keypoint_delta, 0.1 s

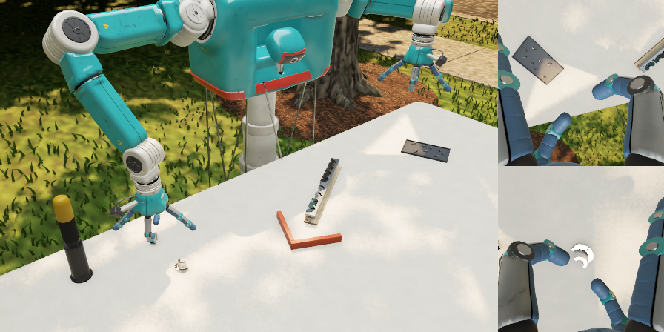R -231 700 818, 0 100 0, 1 0 100, 37, tips 0 -25 111, 93 0 111, 0 26 112, -96 0 108. L 483 470 1195, 1 100 0, -43 0 -90, 37, tips 0 25 111, 95 0 110, 0 -25 111, -96 0 109. Base. Camera 734, 0 53 85, 100 0 0

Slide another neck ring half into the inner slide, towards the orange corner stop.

R500500501t500500500i503500497m500500500r501500501 L500500500502500504498500496i501500499m500500500r500500500 B500500500
